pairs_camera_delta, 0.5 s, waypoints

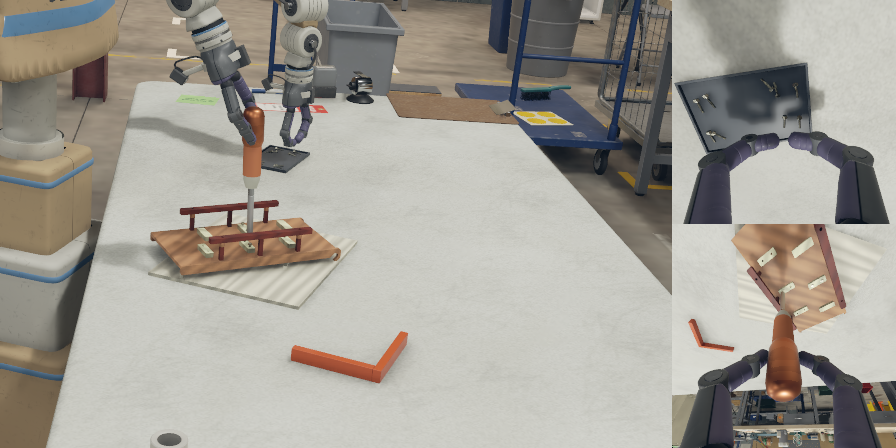R -133 -147 1755, 36 88 30, 12 -36 93, 29, tips 0 -24 145, 0 22 146. L -89 -171 2392, -7 91 42, 42 -35 83, 8, tips 0 13 130, 0 -12 130. Base. Camera 739, 9 -93 -36

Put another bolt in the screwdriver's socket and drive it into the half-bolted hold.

R: position x=+1 y=-16 z=-6 rotation rx=+0.0 ry=+0.1 rz=-0.1 grip=-15 thumb thumb_x=+0 thumb_y=+24 thumb_z=-10 index index_x=+0 index_y=-33 index_z=-15 | L: position x=+0 y=+0 z=+0 grip=+1 thumb thumb_x=+0 thumb_y=+0 thumb_z=+0 index index_x=+0 index_y=+0 index_z=+0 | base forward=+0 left=+0 turn_left=+0.0
